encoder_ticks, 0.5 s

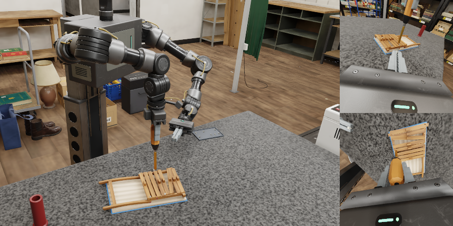R joints 112 34 -120 111 -67 10 -63, 498 -262 210, 0 0 -100, 73 -68 0, 31. L joints 65 21 -121 90 27 8 -115, 489 -77 100, 17 -97 -16, -98 -17 0, 2. Torso joints 744. Base. Camera 1045 -1163 829, -43 79 -44, 87 50 5
3319,2436,682,3312,1283,2166,1332,31,2788,2289,667,3077,2355,2134,736,2,744,0,0,2048

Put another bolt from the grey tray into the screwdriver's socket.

3311,2437,682,3321,1286,2157,1340,0,2788,2288,667,3077,2355,2134,737,3,744,0,0,2048
